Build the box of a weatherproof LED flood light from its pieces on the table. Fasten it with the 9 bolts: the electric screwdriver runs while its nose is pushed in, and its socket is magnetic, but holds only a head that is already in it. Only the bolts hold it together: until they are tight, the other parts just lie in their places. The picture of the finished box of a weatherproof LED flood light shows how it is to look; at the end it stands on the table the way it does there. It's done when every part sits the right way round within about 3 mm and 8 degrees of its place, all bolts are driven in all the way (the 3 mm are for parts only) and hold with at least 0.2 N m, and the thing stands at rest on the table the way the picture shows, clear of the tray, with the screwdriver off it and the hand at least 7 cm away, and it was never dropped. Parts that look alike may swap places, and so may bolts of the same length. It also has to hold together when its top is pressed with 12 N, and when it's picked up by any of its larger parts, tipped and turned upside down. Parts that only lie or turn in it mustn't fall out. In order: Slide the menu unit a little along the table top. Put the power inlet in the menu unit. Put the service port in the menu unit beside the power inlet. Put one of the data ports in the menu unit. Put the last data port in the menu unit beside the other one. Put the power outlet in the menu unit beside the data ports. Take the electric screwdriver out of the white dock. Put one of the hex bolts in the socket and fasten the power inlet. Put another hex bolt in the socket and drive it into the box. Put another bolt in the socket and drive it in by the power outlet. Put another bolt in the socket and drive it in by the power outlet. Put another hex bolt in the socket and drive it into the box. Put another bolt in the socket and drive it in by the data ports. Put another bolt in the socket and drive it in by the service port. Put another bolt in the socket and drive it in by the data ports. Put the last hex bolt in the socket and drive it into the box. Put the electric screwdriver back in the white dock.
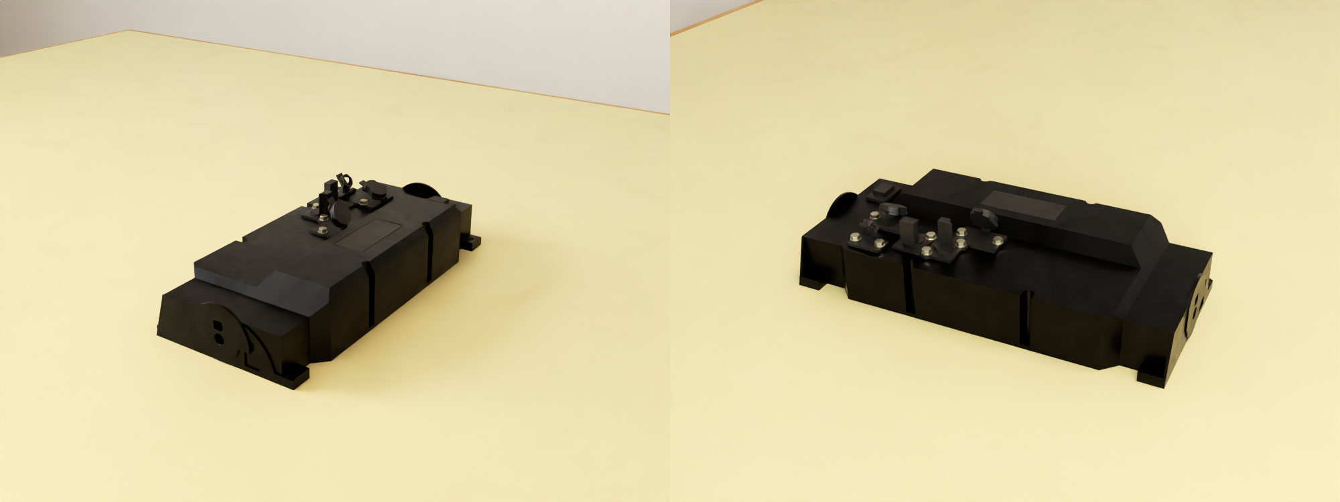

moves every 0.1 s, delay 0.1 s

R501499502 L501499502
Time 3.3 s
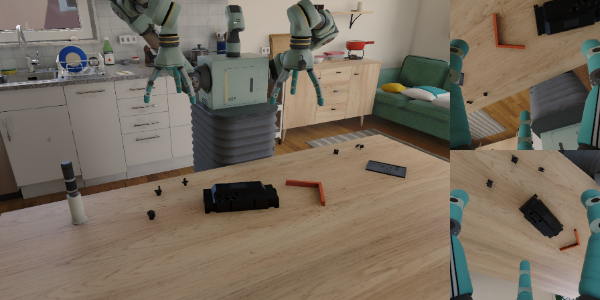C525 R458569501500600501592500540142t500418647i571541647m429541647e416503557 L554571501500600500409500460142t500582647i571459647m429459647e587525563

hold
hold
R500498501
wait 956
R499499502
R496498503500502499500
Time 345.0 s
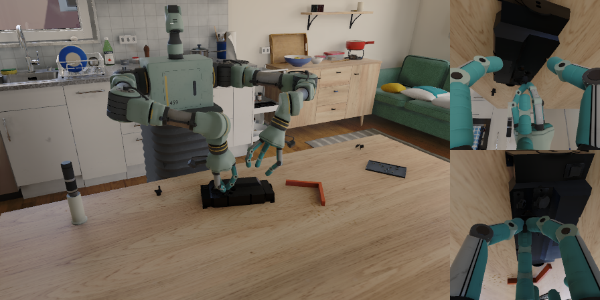C525 R498644487511598516538481591003t500491646i509505645m492504645e422572488 L528633503458589482576523439065t500540647i535480647m465480647e580578579

Rt501508496
R498499499t501508496
R498499499t501508496
R498500499t501508496
Rt501508496
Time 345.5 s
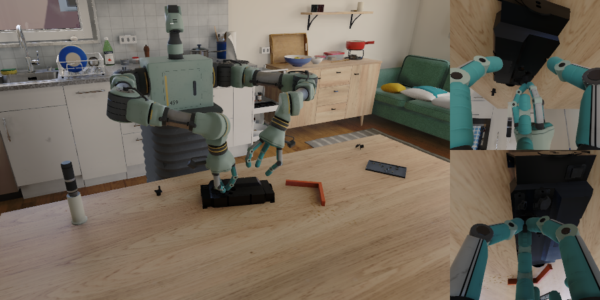C525 R497644487511598515538481591003t500490646i509505645m492504645e422572488 L528633503458589482576523439065t500540647i535480647m465480647e580578579

R498500500t501508496
Rt501508496
R499500501498500501500t501508496
R500499503495500503500t501508496
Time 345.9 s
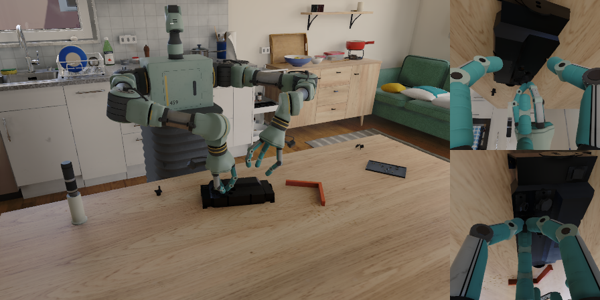C525 R497644487511598516538481591003t500490646i509505645m492504645e422572488 L528633503458589482576523439065t500540647i535480647m465480647e580578579

R502499504492501505500t501509495i493492495
R502499505491501506500t501508495
R502500505491500506500t501508496
R501500505491500505500t501508496
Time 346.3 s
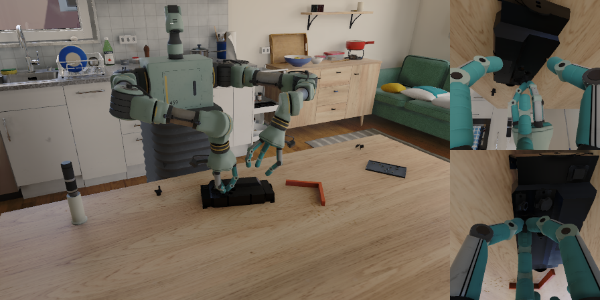C525 R498645487507599508539490591003t500491646i509505645m492504645e425570489 L528633503458589482576523439065t500540647i535480647m465480647e580578579

R501501504493500504500t501508496
R500501503t501509495i492492494
R500502501498500501500t501509495
R499502501t501509495
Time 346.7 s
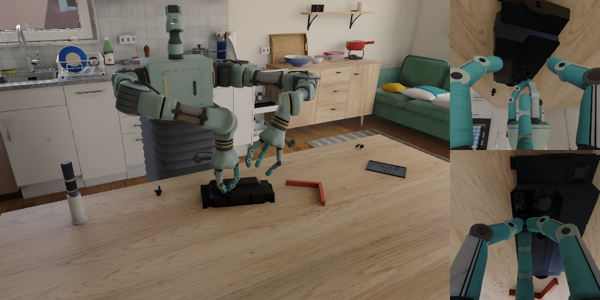C525 R498645488501600500539500592003t500490646i509504645m493504645e429568491 L528633503458589482576523439065t500540647i535480647m465480647e580578579

R498502501t501508496i493492495
R498502501t501508496
R498502501t501508496
R499502501t501508496i492492495
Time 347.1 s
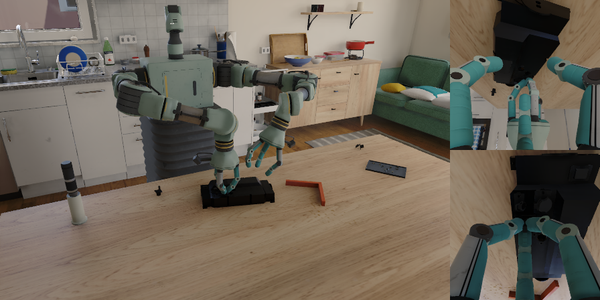C525 R498646488501600499539500592003t500490646i509504645m493504645e430568491 L528633503458589482576523439065t500540647i535480647m465480647e580578579

R499502501t501508496
Rt501509495
R499501500t501509495i491492494
Rt501508496i492492495
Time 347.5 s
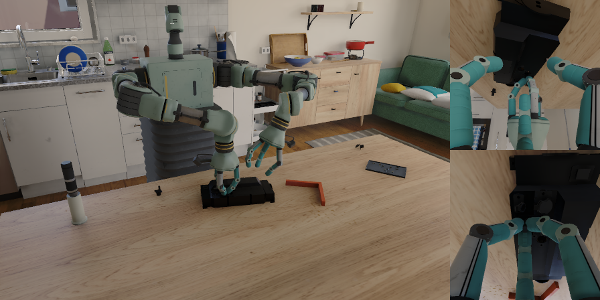C525 R498647488501600499539500592003t500490646i509504645m493504645e430569491 L528633503458589482576523439065t500540647i535480647m465480647e580578579

Rt501508496i493492495
Rt501508496
Rt501508496
Rt501508496
Rt501508496
Rt501508496
Rt501508496
Rt501508496
Rt501508496
Rt501508496
Rt501508496
Rt501508496
Rt501508496
Rt501508496
Rt501508496
Rt501508496
Rt501508496
Rt501508496
Rt501508496
Rt501508496
Rt501508496
Rt501508496
Rt501508496
Rt501508496
Rt501508496
Rt501504498i496496498m502499499
Rt500499500i499500500m501500500
R498499501t500498500i501501500m499501500
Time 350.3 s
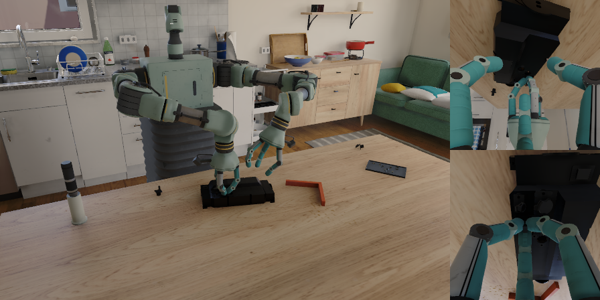C525 R498648488501600499539500592003t500490646i509505645m493504645e430569491 L528633503458589482576523439065t500540647i535480647m465480647e580578579

R498498501t500497500i503501500m497501500
Rt500497500i504502500m496502500
R499497501i503501500
R499496501m497502500
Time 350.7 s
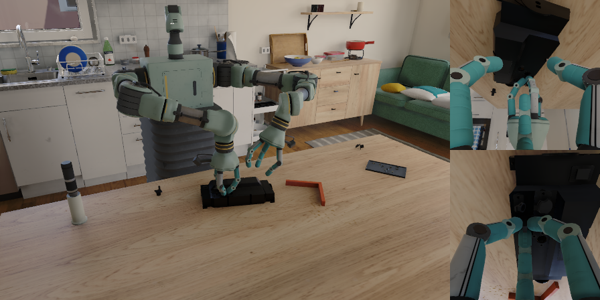C525 R498647488501600499539500592008t500487646i511506646m491505645e430569491 L528633503458589482576523439065t500540647i535480647m465480647e580578579

R499494501t500498500i501501500m497502500
R499490501i501501501m498501501
R499485500t500498501m498501501
R498479500t500492501i507504501m493504501
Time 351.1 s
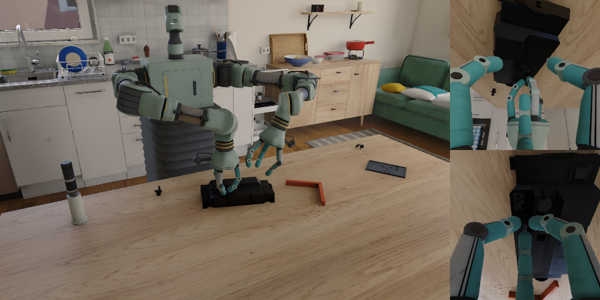C525 R498646488501600499539500592013t500485646i513507646m488507645e430568491 L528633503458589482576523439065t500540647i535480647m465480647e580578579

R498473501
R498472501t500492500i507504500m493504500
R498475501t500494500i506504500m494503500
R498483500
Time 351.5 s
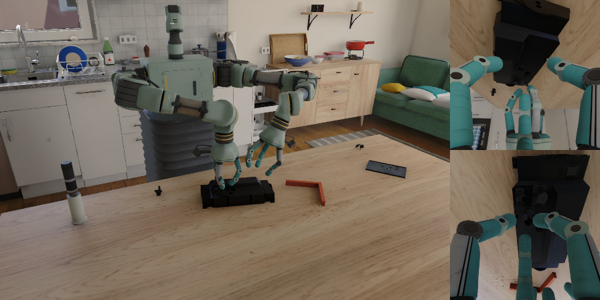C525 R498638488501600499539500592028t500477647i519511647m481511646e429563491 L528633503458589482576523439065t500540647i535480647m465480647e580578579

R498490500
hold
R499498500
hold
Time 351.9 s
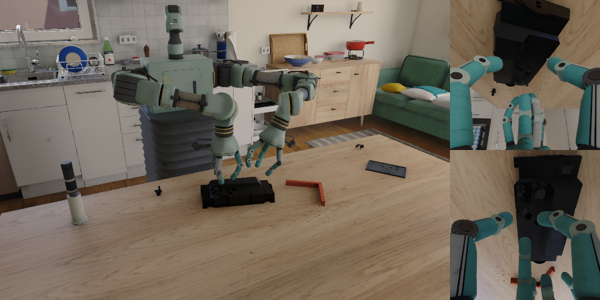C525 R498634488501600499539500592037t500473647i523513647m477513646e428560491 L528633503458589482576523439065t500540647i535480647m465480647e580578579

hold
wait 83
R497495501500499500500
R495490502500497500500t500503500i498499500m502499500
R486485505500491500500t500504499i496498499m504498499
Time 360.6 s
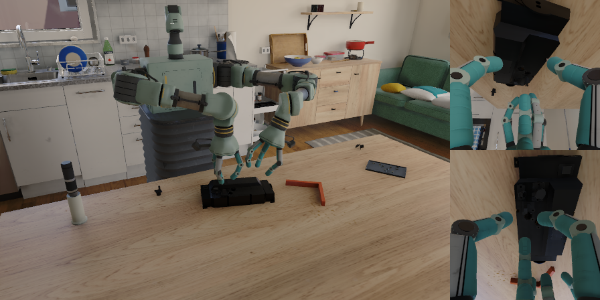C525 R498634488501600499539500592037t500473647i523513647m477513646e428560491 L528633503458589482576523439065t500540647i535480647m465480647e580578579

R475483508500483500500t500509497i489493496m511494496
R461486512500474500500t500514494i482489491m518490491
R451491515500467500500t500513495i483490492m517491492
R444495518500462501500t500509497m511494495
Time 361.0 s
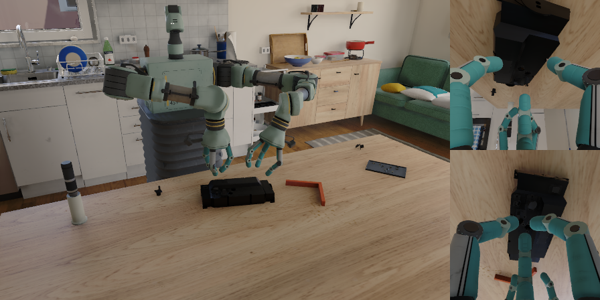C525 R489629491501600499518501598010t500485643i511506642m490506641e421556490 L528633503458589482576523439065t500540647i535480647m465480647e580578579

R441496519500461501500t500507498i492496497m507496497
R440495519500460501500t500491505i510507507m489507507e449487500
R441495519501460501500t500492505i508506507m491506507 L499499501
R441495519501460501500t500493504i506505505m493505505
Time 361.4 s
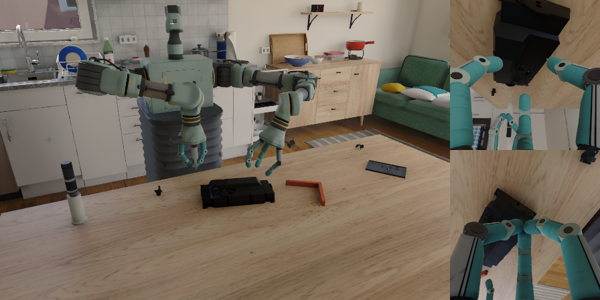C525 R469628497501600499472501596006t500487644i509505643m491505642e404551488 L528633503458589482576523439065t500540647i535480647m465480647e580578579

R441495519501461501500t500503499i496498498m504498498
R443495518500462500500t500512495i486492492m514492492
R446495518500464500500t500515493i482489489m518489489
R456496515500470500500m514492492
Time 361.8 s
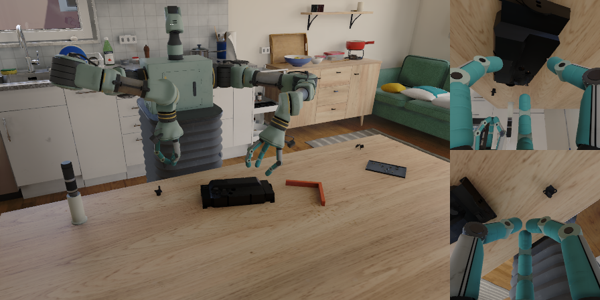C525 R450626503501600500432501573001t500490643i506504642m493504642e385548491 L528633503458589482576523439065t500540647i535480647m465480647e580578579

R468497511500478501500t500507497i490495495m510495495
R482498506500487501500t500493504i508506505m493506505
R492499503
Rm493505504
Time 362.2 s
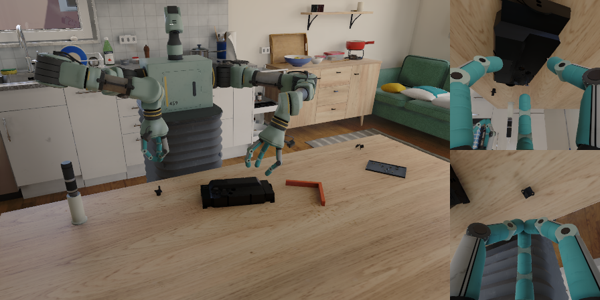C525 R439626506501600500416501554003t500489644i508504644m492504643e373547494 L528633503459589482576523439065t500540647i535480647m465480647e580578579

R499499501
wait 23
Rt500498500i502501500m498501500
R499503501
R499508501
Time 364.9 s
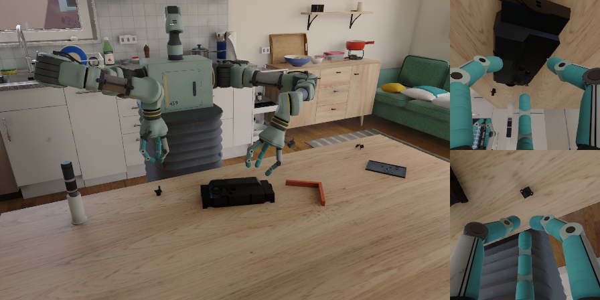C525 R439626506500600500415500553015t500484647i513508646m487508646e372547494 L528633503459589482576523439065t500540647i535480647m465480647e580578579

R499519499
R499530497501501500500
R498538496e505523492
R497541496
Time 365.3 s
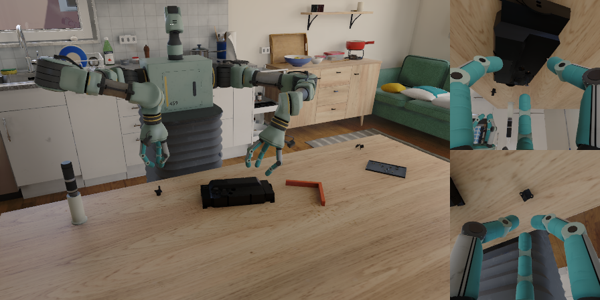C525 R439631506500600500415500553019t500483647i515509646m485509646e373551493 L528633503459589482576523439065t500540647i535480647m465480647e580578579

R498538497500501499500
R499533498
R499524499
R499516500
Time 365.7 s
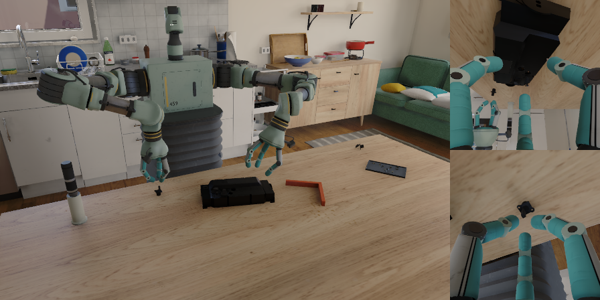C525 R438645504501600501416500555019t500482647i515509646m485509646e374559490 L528633503459589482576523439065t500540647i535480647m465480647e580578579

R499508500
R499503501
hold
hold
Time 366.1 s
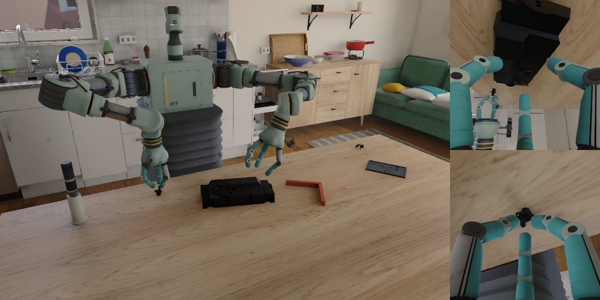C525 R438650504501600501416500555019t500482647i515509646m485509646e375562490 L528633503459589482576523439065t500540647i535480647m465480647e580578579

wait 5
R500500500
R501502500
R501504500
R501507500
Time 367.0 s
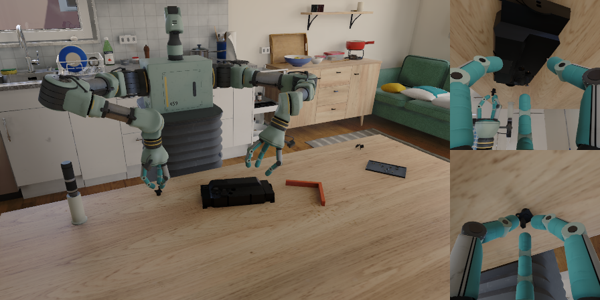C525 R438650504501600501416500555019t500482647i515509646m485509646e375562490 L528633503459589482576523439065t500540647i535480647m465480647e580578579

R501507499
R502506500
R501503500
hold
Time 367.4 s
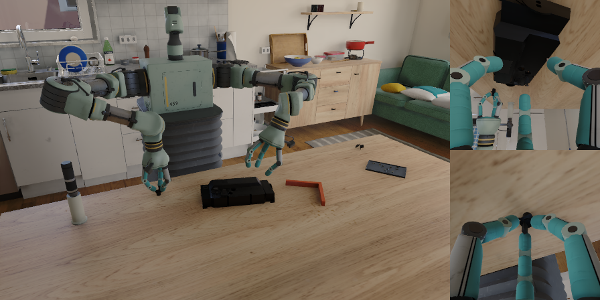C525 R439653504501600501416500555019t500482647i515509646m485509646e376564489 L528633503459589482576523439065t500540647i535480647m465480647e580578579

hold
Rt500501500
Rt500502499i498499499m501499499
Rt500505498i494496497m506497497
Rt500508496i490494495m510494495
Rt500507497i491494496
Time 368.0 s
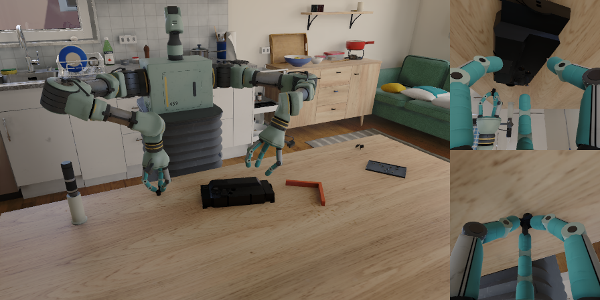C525 R439653504501600501416500555015t500484646i513508646m486508645e376564489 L528633503459589482576523439065t500540647i535480647m465480647e580578579

Rt500505498i494496497m507496497
hold
Rt500504499i496498498
Ri495498498
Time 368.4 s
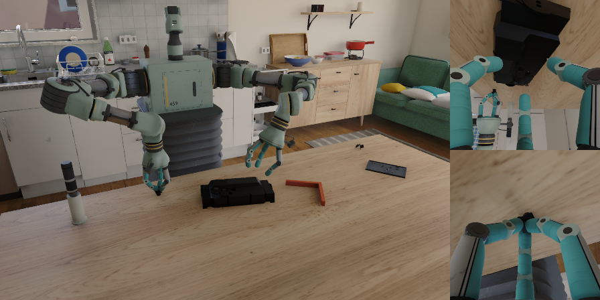C525 R439653504501600501416500555004t500489644i508504643m492505643e376564489 L528633503459589482576523439065t500540647i535480647m465480647e580578579

R500499501t500505498
Ri495497498
R500500501
hold
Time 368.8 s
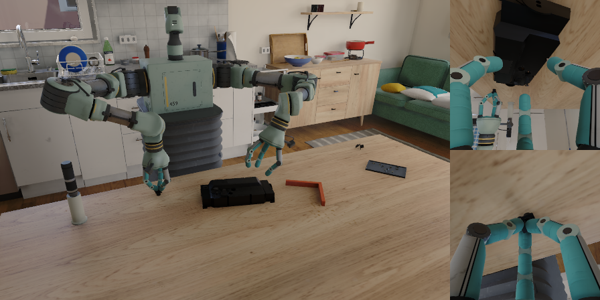C525 R439653504501600501416500555003t500489644i508505644m492505643e376564489 L528633503459589482576523439065t500540647i535480647m465480647e580578579

R500500501
R500500501m505497497
R500498501
R500495501
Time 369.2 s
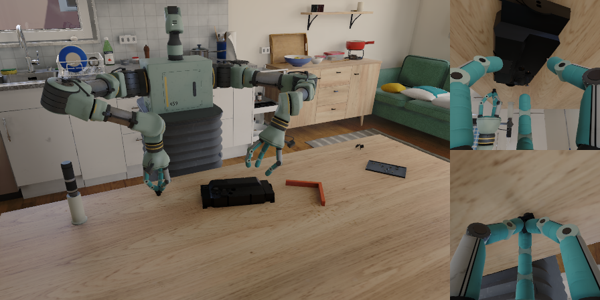C525 R439653504501600501416500555003t500489644i507505644m492505643e376565489 L528633503459589482576523439065t500540647i535480647m465480647e580578579

R499489501
R498483501
R498479502i496496497
R499478501
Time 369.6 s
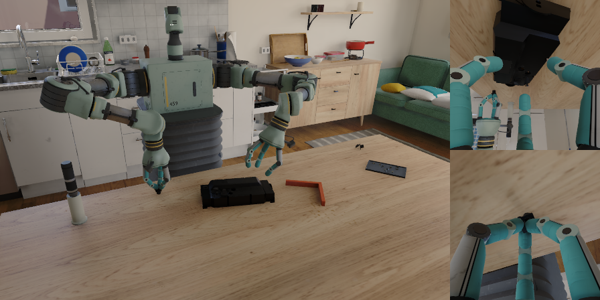C525 R439651504501600501416500555003t500489644i507505644m492505643e376563489 L528633503458589482576523439065t500540647i535480647m465480647e580578579

R500480501
R500484500e501488502
R500490501
R500495501
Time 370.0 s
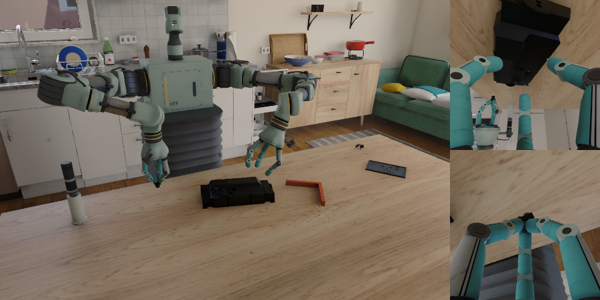C525 R439644504501600501416500555003t500489644i508504644m492505643e374559490 L528633503458589482576523439065t500540647i535480647m465480647e580578579

Rm505497498
hold
hold
hold
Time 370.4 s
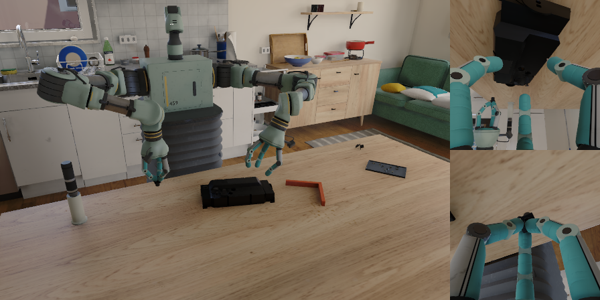C525 R439643504501600501416500555003t500489644i508504644m492505644e374557491 L528633503459589482576523439065t500540647i535480647m465480647e580578579

hold
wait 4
Rm505496497
hold
hold
